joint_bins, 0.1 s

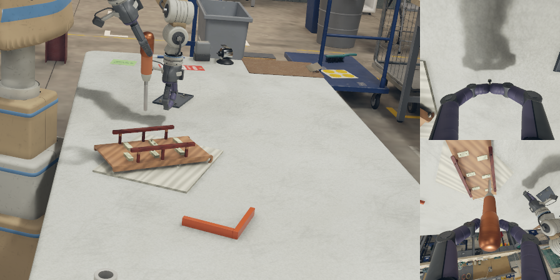R joints 113 41 -97 113 -61 3 47, 455 -151 310, 36 40 -84, -52 84 17, 29, tips 0 -24 145, 0 22 146. L joints 80 11 -102 66 -73 -4 58, 431 163 43, -1 0 -100, -4 100 0, 0, tips 0 7 128, 0 -7 129. Torso joints 521. Base. Camera 1026 -1787 739, -21 91 -36, 96 26 9

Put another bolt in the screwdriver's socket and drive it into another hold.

121 126 130 132 137 118 135 29 128 128 128 128 128 128 130 129 124 121 131 143 161 0 128 128 128 128 128 128 128 128 128 128
